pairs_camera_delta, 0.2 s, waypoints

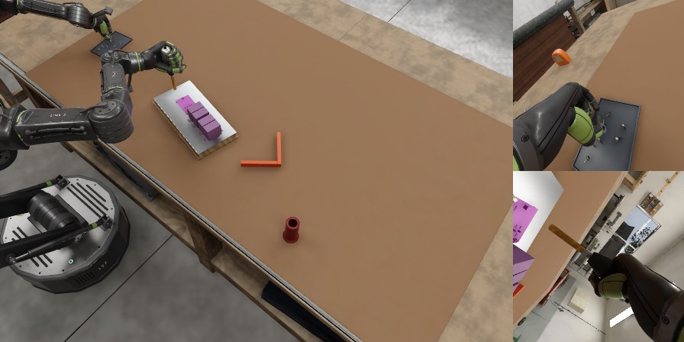R -223 -336 1280, 96 28 -6, 26 -75 61, 0, tips 36 66 101, 20 35 72, 5 34 71, -9 30 67, -20 29 65. L -601 -558 1655, 20 46 86, 16 85 -50, 0, tips 17 -36 106, 18 -58 108, 6 -43 74, -10 -41 65, -21 -39 60. Base. Camera 1863, 0 -54 -84

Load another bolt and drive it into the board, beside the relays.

R: position x=+0 y=+0 z=+0 rotation rx=+0.1 ry=-0.3 rz=+0.2 thumb thumb_x=-4 thumb_y=+9 thumb_z=-4 index index_x=+2 index_y=+8 index_z=-16 middle middle_x=+0 middle_y=+8 middle_z=-17 ring ring_x=-2 ring_y=+10 ring_z=-17 little little_x=-1 little_y=+10 little_z=-17 | L: position x=+0 y=+0 z=+0 thumb thumb_x=+0 thumb_y=-1 thumb_z=+0 index index_x=+0 index_y=+1 index_z=+0 middle middle_x=+0 middle_y=-1 middle_z=+0 ring ring_x=+0 ring_y=+0 ring_z=+0 little little_x=+0 little_y=+0 little_z=+0 | base forward=+0 left=+0 turn_left=+0.0
